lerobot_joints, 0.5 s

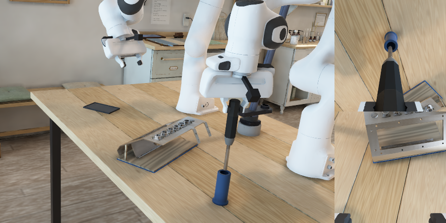R joints -39 -14 39 140 48 73 48, 474 -248 279, -15 61 -78, 97 25 1, 80. L joints -9 -15 4 141 2 54 -114, 503 392 290, -1 -2 -100, 95 -31 0, 28. Camera 1229 1119 595, -54 -78 -31, -83 55 8
{"right_j1.pos": -39.3, "right_j2.pos": -13.9, "right_j3.pos": 38.9, "right_j4.pos": 140.4, "right_j5.pos": 48.4, "right_j6.pos": 72.7, "right_j7.pos": 48.3, "right_grip.pos": 100, "left_j1.pos": -9.0, "left_j2.pos": -14.5, "left_j3.pos": 4.4, "left_j4.pos": 141.0, "left_j5.pos": 2.4, "left_j6.pos": 54.1, "left_j7.pos": -114.5, "left_grip.pos": 35}

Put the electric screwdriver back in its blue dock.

{"right_j1.pos": -39.3, "right_j2.pos": -13.9, "right_j3.pos": 38.9, "right_j4.pos": 140.4, "right_j5.pos": 48.4, "right_j6.pos": 72.7, "right_j7.pos": 48.3, "right_grip.pos": 100, "left_j1.pos": -8.6, "left_j2.pos": -7.7, "left_j3.pos": 4.3, "left_j4.pos": 145.2, "left_j5.pos": 2.0, "left_j6.pos": 42.9, "left_j7.pos": -114.1, "left_grip.pos": 0}
